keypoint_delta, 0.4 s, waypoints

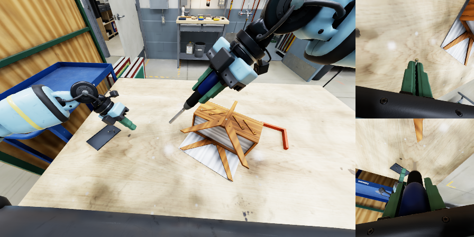R 63 196 272, -56 82 3, 36 28 -89, 34. L -198 408 320, 52 86 -3, 83 -51 -24, 2. Base. Head 3 48. Camera 545, 0 74 67, 100 0 0

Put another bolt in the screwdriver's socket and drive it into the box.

R500499500504503490497498508 L527498487511490493526485505 B500500500
